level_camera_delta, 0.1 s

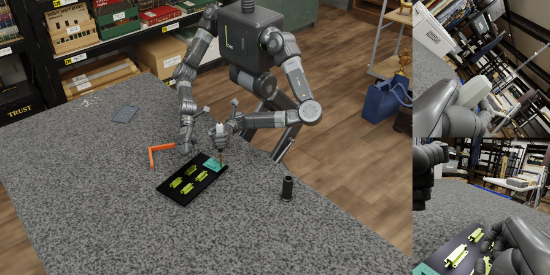R -109 1079 1254, 30 82 -49, -45 -33 -83, 1, tips 18 35 106, 19 59 108, 7 44 74, -10 40 66, -21 39 60. L -58 952 1224, -92 -9 -37, -38 14 92, 0, tips 35 -64 102, 20 -39 66, 5 -38 67, -9 -34 62, -22 -32 59. Base. Camera 1155, -3 61 79, 100 5 0

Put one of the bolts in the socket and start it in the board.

R500500500t500500500m500500500r500500500l500500500 L501501501500500500500t500499500i501491493m499491492r500493491l499491489 B500500500
